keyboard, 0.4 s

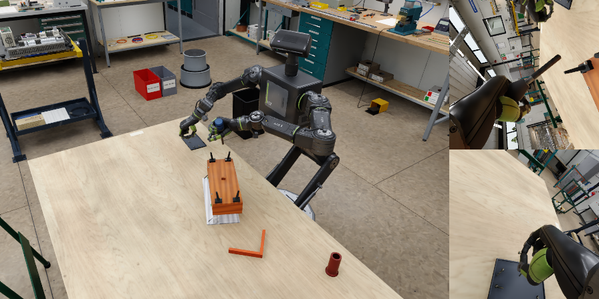R -188 1048 1644, -2 100 -2, -98 -3 -18, 0, tips 18 39 106, 20 52 108, 6 45 63, -10 43 56, -22 41 51. L -47 826 1300, -73 45 -51, 61 11 -79, 0, tips 16 -43 124, 17 -53 123, 6 -42 79, -10 -38 75, -23 -36 73. Base. Camera 1103, 1 56 83, 100 -2 0

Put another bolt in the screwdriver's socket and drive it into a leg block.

R> d3 r6 s26 k16 q13 l6 little 0 0 -1 L> a7 r13 w44 q7 j6
